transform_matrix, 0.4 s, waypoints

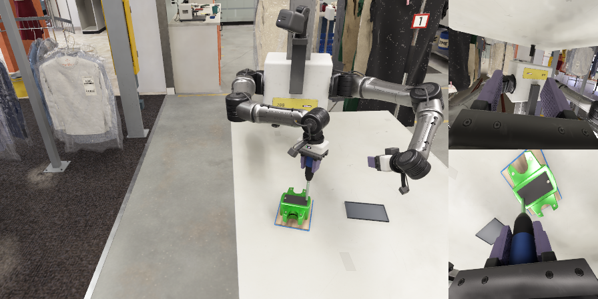R 582 64 226, -1 0 -100, -49 -87 0, 31. L 480 314 207, -82 -34 -46, 38 -92 -1, 60. Base. Camera 1610 -19 878, -84 -18 -50, -20 98 -3
right matrix: 0.871 -0.492 -0.006 0.582 -0.492 -0.871 0.002 0.064 -0.006 0.001 -1.000 0.226; gripper: 0.031
left matrix: 0.419 0.383 -0.823 0.480 0.180 -0.924 -0.338 0.314 -0.890 -0.007 -0.456 0.207; gripper: 0.060
base: 0.000 0.000 0.000

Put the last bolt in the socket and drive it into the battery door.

right matrix: 0.871 -0.492 -0.006 0.582 -0.492 -0.871 0.003 0.064 -0.007 0.000 -1.000 0.224; gripper: 0.000
left matrix: 0.420 0.380 -0.824 0.480 0.179 -0.925 -0.336 0.313 -0.890 -0.006 -0.457 0.206; gripper: 0.061
